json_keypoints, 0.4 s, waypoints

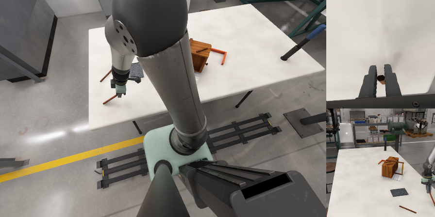R 388 290 67, 1 38 -93, -100 3 0, 12. Base. Camera -11 134 627, 39 -11 -91, -28 -96 0
{"arm": {"points": [386.8, 245.2, 177.8, 403.6, 289.9, 66.6, 371.9, 290.8, 66.6]}, "base": [0.0, 0.0, 0.000]}

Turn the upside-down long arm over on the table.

{"arm": {"points": [386.4, 258.9, 165.0, 402.1, 281.5, 47.2, 371.5, 282.3, 47.3]}, "base": [0.0, -0.2, 0.000]}
